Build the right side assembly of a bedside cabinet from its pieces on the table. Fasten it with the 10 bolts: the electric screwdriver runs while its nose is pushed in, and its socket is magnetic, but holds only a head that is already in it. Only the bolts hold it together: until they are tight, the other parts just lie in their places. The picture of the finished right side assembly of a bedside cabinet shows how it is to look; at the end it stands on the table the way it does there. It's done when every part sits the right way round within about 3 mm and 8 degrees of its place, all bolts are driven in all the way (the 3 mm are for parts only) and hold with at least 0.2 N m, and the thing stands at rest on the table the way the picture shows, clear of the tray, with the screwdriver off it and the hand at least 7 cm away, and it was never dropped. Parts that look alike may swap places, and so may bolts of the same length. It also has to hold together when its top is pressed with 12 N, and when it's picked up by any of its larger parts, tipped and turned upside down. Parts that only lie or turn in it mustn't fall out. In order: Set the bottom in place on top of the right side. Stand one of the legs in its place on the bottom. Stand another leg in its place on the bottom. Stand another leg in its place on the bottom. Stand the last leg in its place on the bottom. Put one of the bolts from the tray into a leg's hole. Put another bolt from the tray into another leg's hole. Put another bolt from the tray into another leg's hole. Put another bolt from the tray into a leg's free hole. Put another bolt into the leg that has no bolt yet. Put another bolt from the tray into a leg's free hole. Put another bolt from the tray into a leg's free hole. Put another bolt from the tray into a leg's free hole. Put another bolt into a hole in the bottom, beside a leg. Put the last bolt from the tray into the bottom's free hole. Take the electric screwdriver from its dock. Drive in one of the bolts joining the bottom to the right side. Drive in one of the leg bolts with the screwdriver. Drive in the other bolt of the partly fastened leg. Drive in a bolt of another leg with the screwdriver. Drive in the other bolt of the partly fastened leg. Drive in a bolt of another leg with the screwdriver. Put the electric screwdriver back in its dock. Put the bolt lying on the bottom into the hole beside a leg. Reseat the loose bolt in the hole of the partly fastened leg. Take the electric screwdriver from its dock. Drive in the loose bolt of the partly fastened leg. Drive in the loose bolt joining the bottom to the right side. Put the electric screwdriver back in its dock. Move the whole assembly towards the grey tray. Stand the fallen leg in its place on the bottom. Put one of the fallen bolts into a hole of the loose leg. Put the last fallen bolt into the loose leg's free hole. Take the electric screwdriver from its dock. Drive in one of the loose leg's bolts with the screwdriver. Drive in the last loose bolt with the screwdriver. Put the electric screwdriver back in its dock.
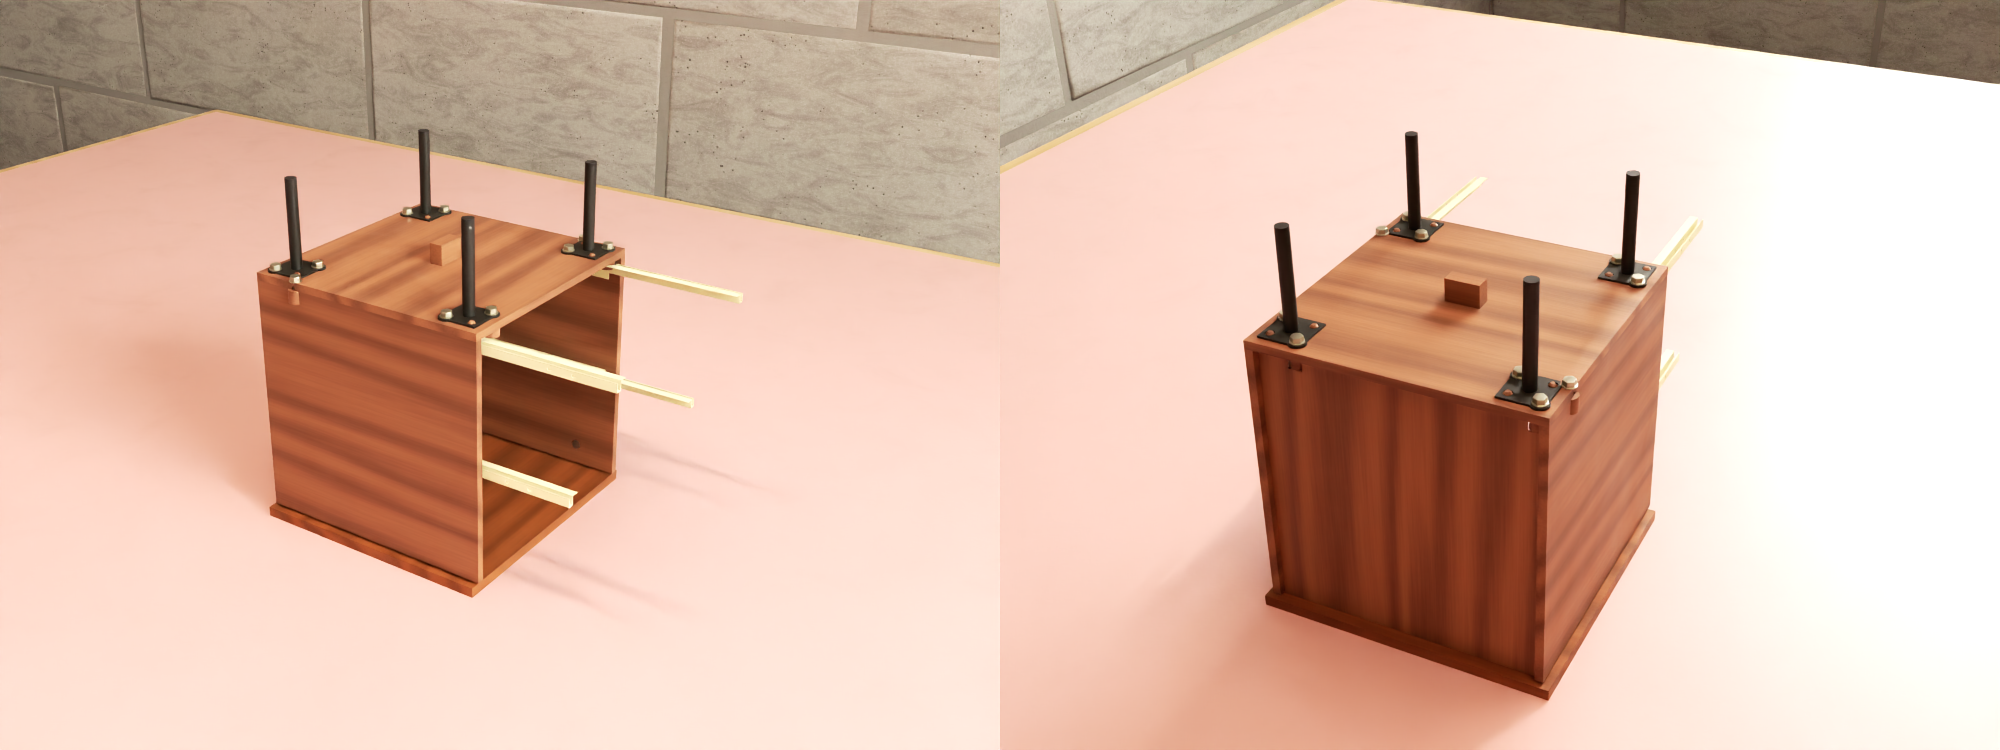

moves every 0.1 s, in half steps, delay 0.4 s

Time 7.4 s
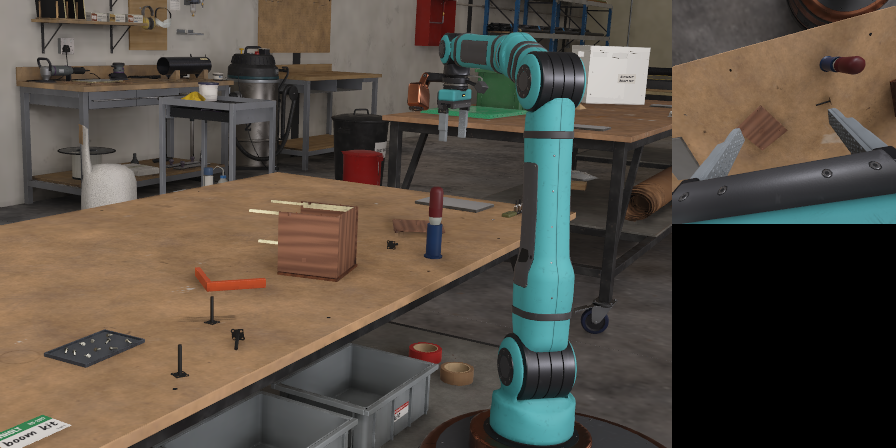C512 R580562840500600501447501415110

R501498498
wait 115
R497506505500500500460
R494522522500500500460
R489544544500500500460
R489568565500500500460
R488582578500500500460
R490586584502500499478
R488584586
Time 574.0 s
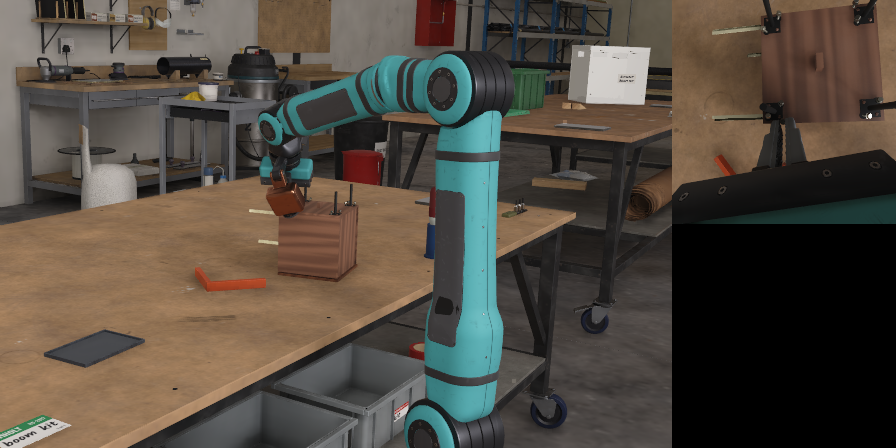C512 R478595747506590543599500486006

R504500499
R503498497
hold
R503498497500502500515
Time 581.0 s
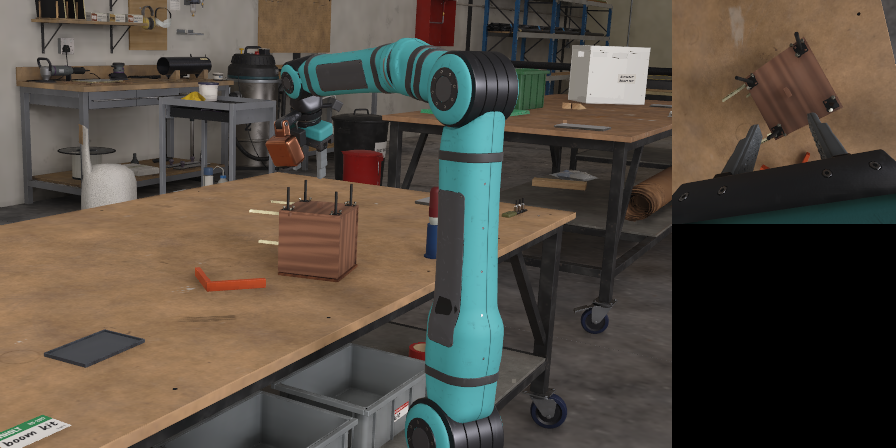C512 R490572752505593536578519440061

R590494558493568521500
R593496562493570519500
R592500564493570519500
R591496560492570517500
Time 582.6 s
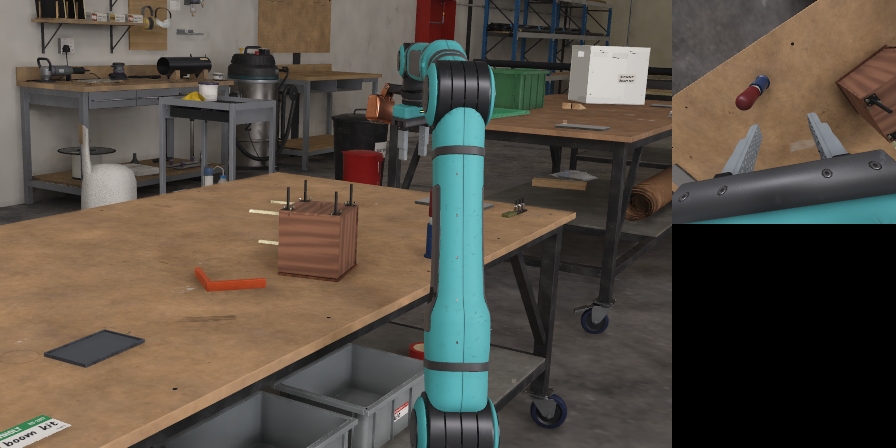C512 R552568792502600509424507435061

R537528521494536502500
R521514509
hold
R501498498
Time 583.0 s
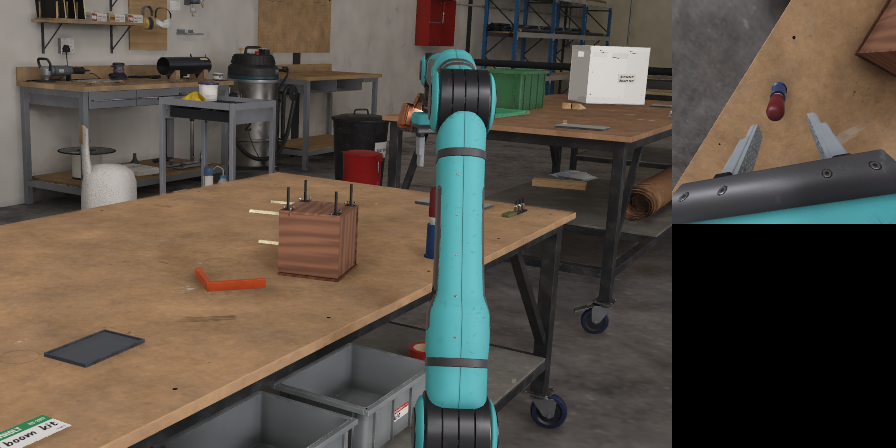C512 R565575801500600502404501471061

hold
hold
hold
hold
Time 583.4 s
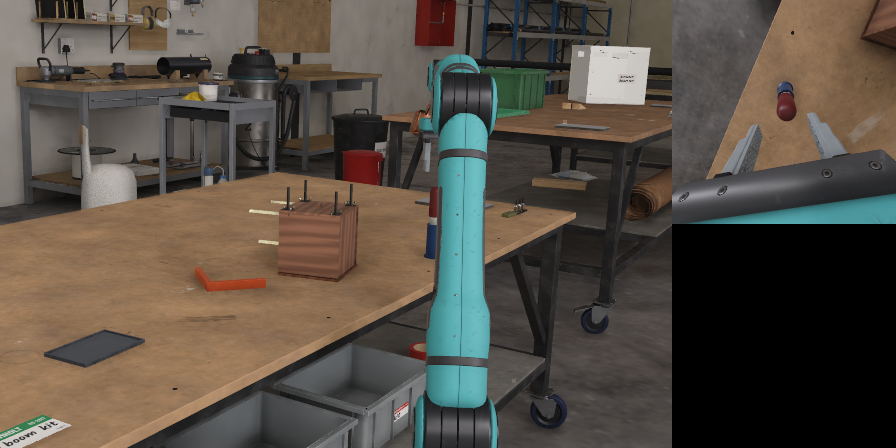C512 R569578803500600500402500482061

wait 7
R499500498
R499520498
R498544499
R498572499
R498588499
R499598498
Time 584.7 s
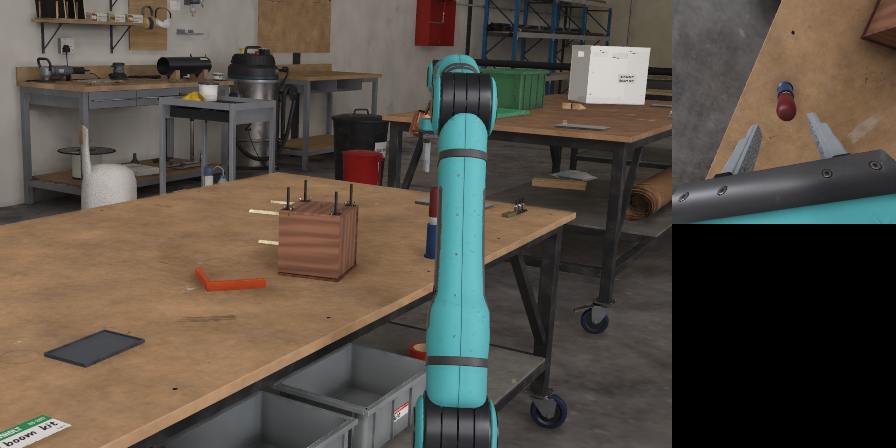C512 R569578803500600500402500482061

R501596498
R501582498
R501562496
R499538496
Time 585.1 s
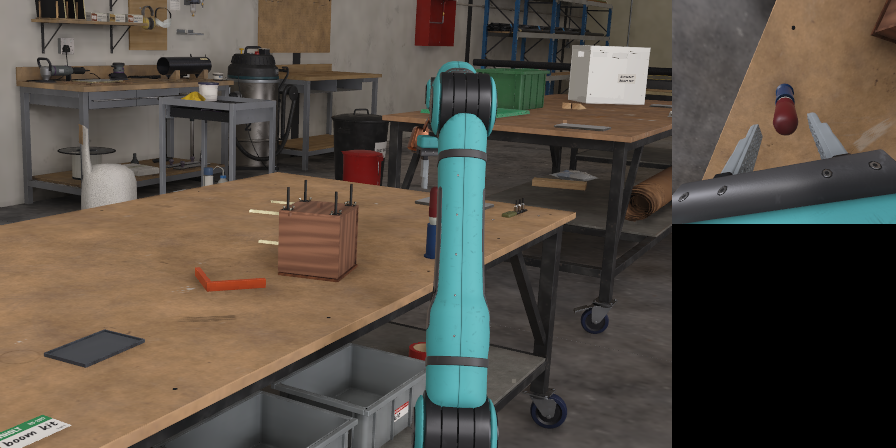C512 R568591803500600500402500482061

R497524497
R498514499
R498512499
R501508498
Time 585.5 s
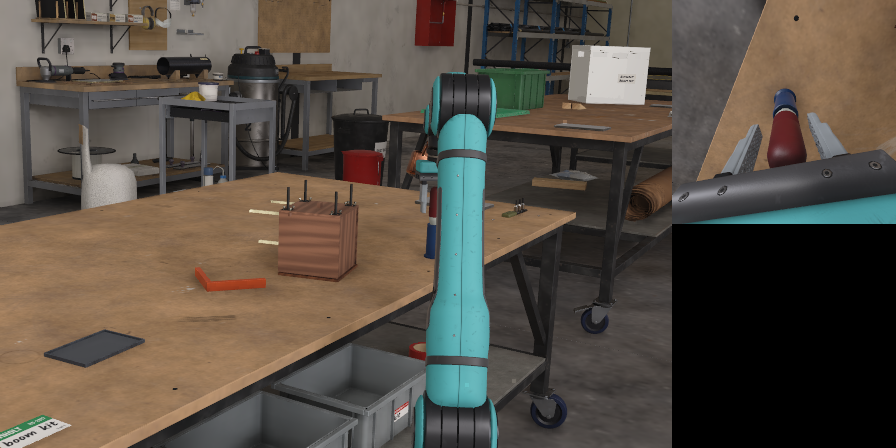C512 R568605803500600500402500482061

R501506498
hold
R501500498500502500460
R501500498500502500460
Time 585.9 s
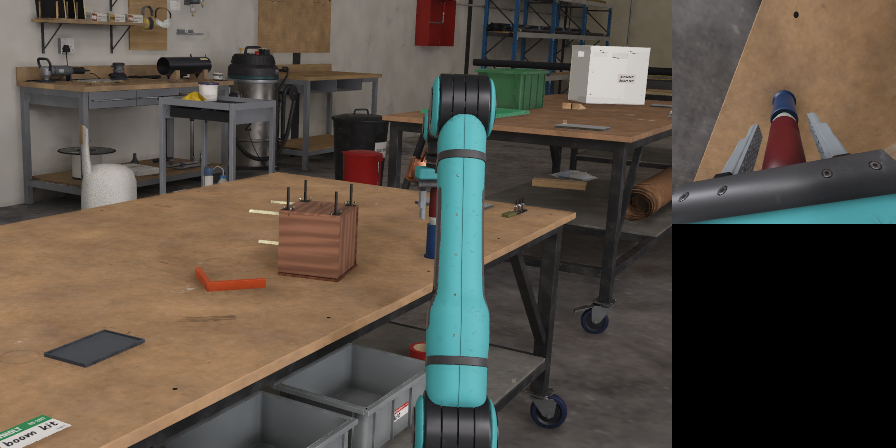C512 R568609803500600500402500482061

R501500498500500500460
R501502498500500500460
hold
hold
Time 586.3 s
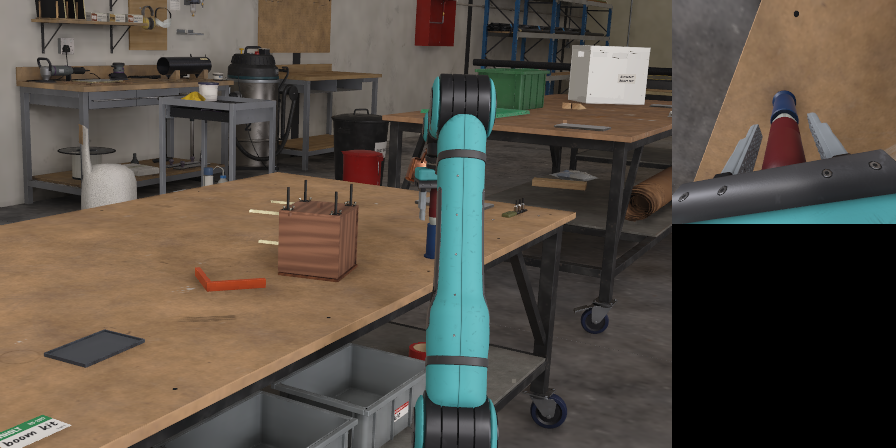C512 R568609803500600501402500482051

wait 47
R501492498
R501468498
R501438498
R503404495
R503388495
R503382497
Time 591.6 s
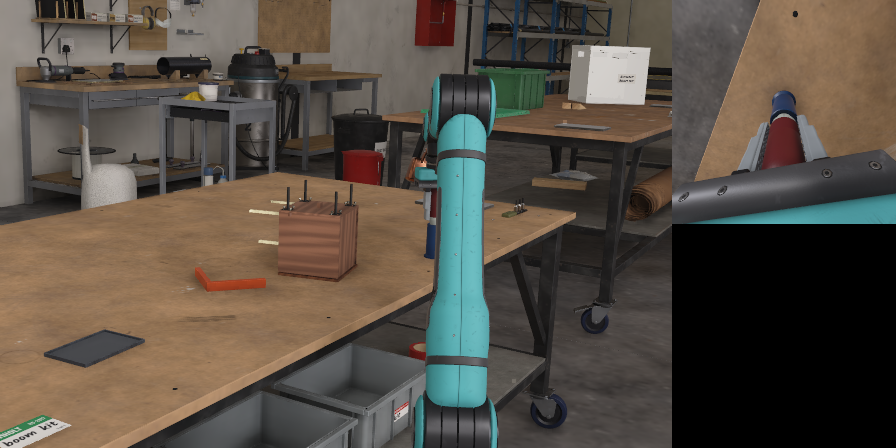C512 R568609803500600500402500483035

R494386493
R471398479500502500500
R443414459500504500500
R416428444499506498500
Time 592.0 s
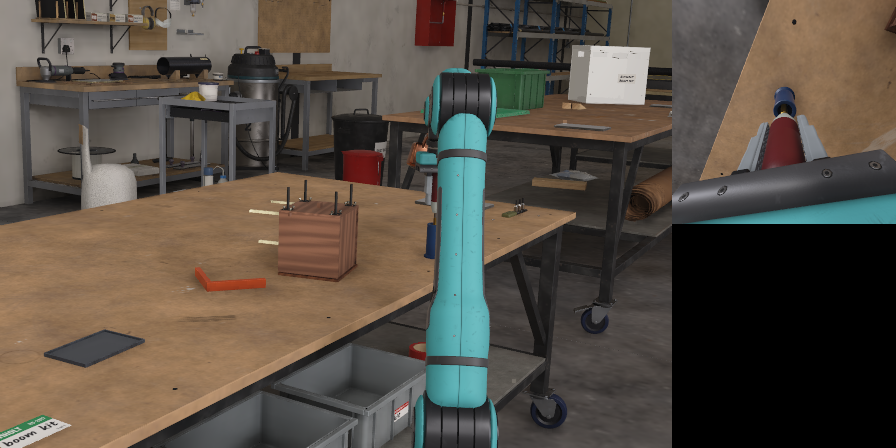C512 R568596803500600501402500483035

R406436434500508500500
R404440431500510500500
R409438432500510500500
R411438431500510500500
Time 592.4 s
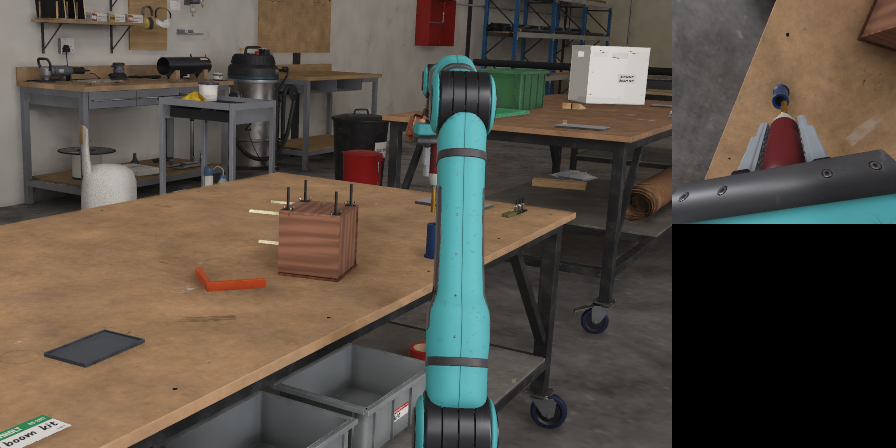C512 R564579801500600500401500484035

R405438433500508500500
R399444432501508502500
R394448429501508502500
R393456427501510502500
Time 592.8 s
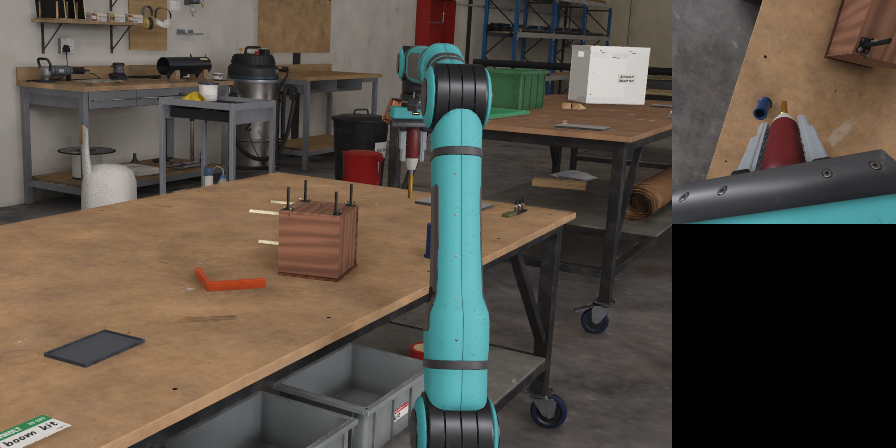C512 R548569790501600501401501489035

R395462425500510500500
R395470425500510500500
R395476425500508500500
R393480426501508502500
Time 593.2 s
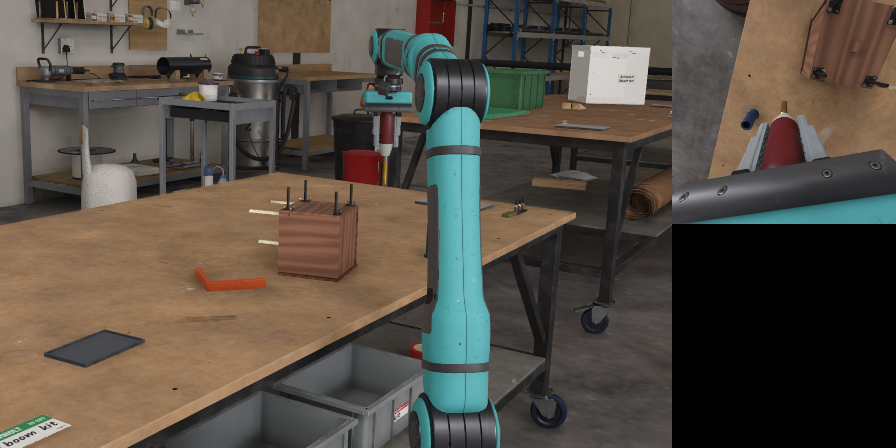C512 R530560779501600501400501494035

R393486426499508502500
R395488425499508502500
R395492425498508501500
R396496423500508500500
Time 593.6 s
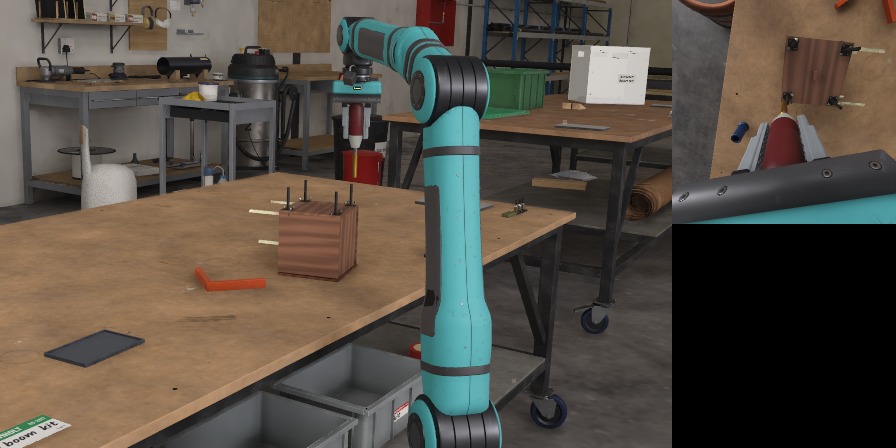C512 R512554766501600501400501500035

R404508431500508500500
R428534457
R456554489
R476562513
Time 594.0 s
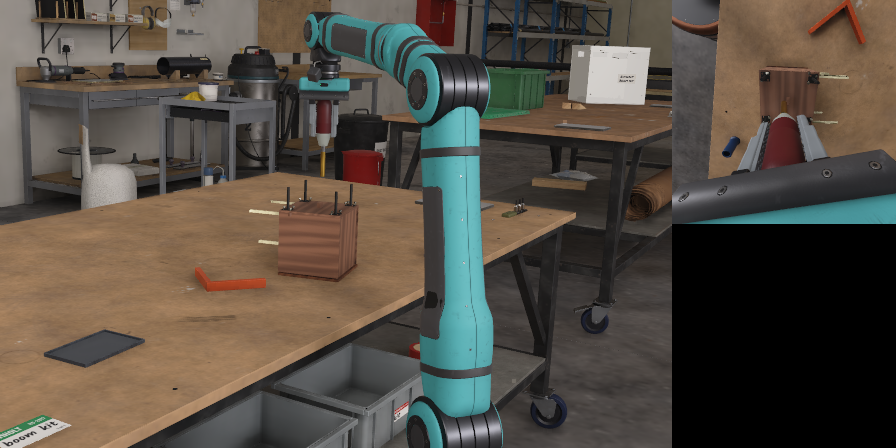C512 R493553754501600501400501505035

R490548515
hold
R501506502
hold
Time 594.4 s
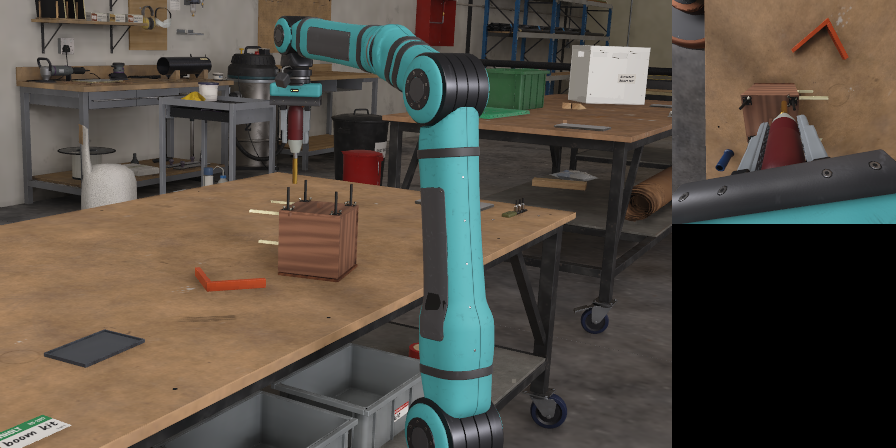C512 R479558746501600501400501508035

R501496498500502500500
hold
hold
hold
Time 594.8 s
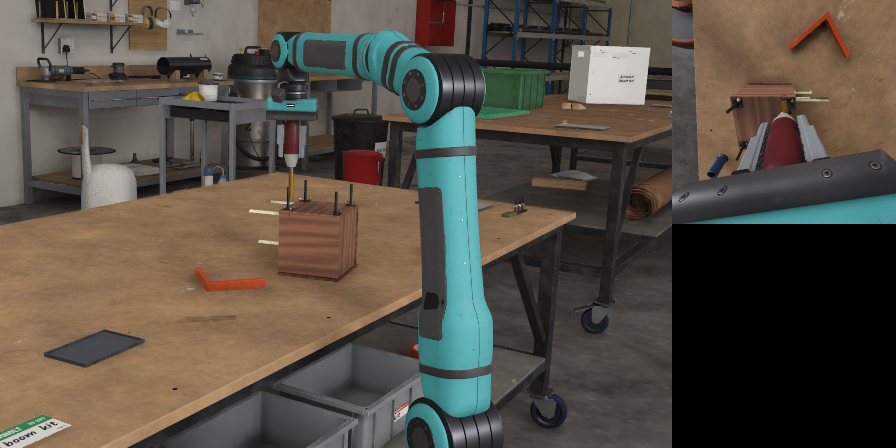C512 R478564748501600500400501508035

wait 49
R499500496
R498504494
R498506494
hold
R501502496
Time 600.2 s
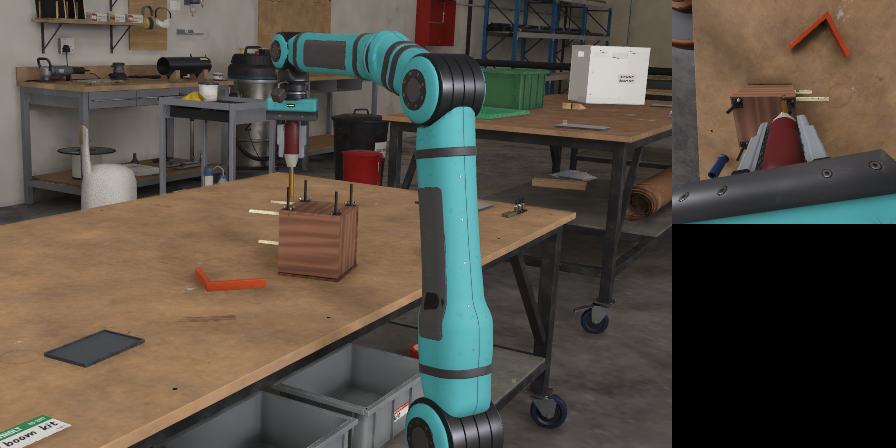C512 R478564748501600500400501509035

R501502496
R501504498
R501502498
R501502498
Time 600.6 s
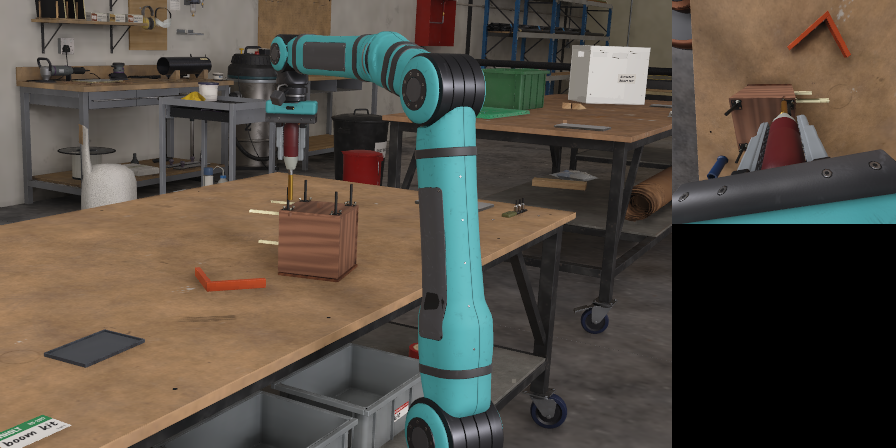C512 R477566748501600500400501509035

R501502498
R501502498
R501502498
R501502498
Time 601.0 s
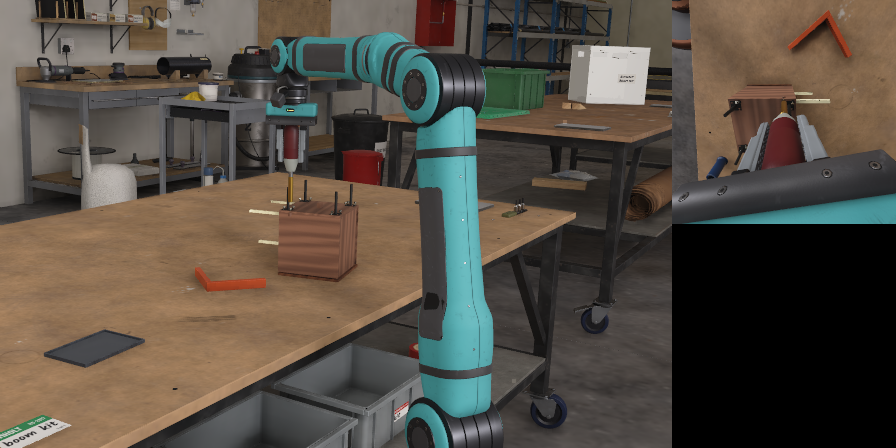C512 R478567748501600500400501509035

R501502496
R501502496
R499502496
R499502498
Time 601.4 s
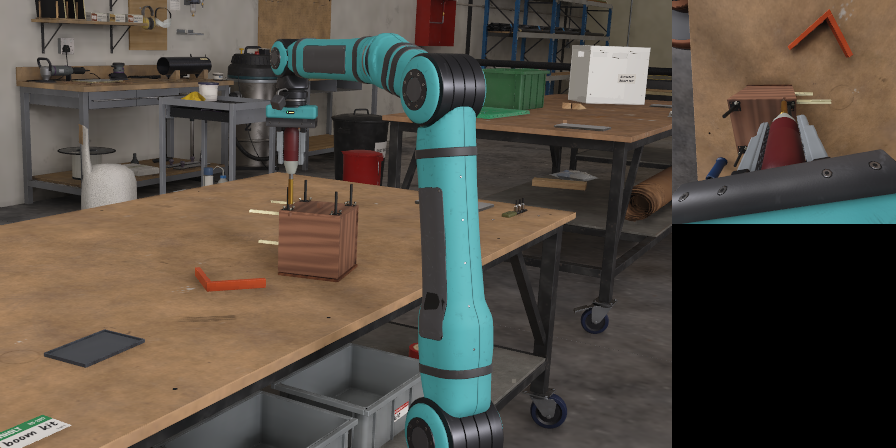C512 R478568748501600500400501509035

R501504498
R501504498
hold
R501502498
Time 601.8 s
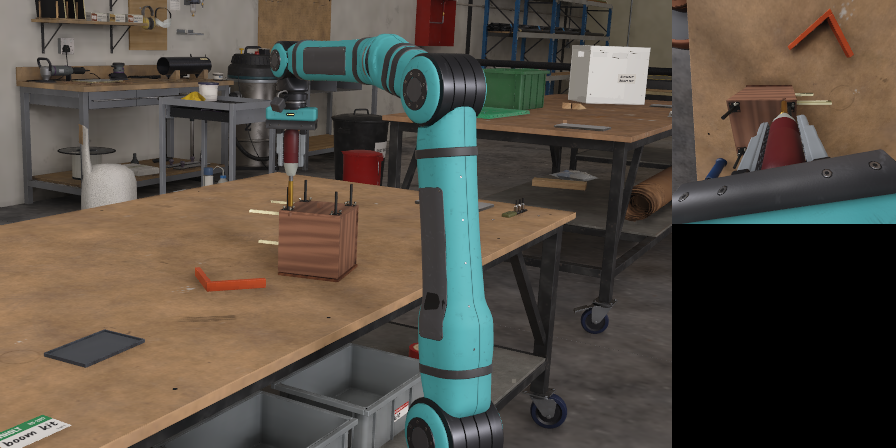C512 R478569748501600500400501509035

R501504498
hold
R501506498
hold
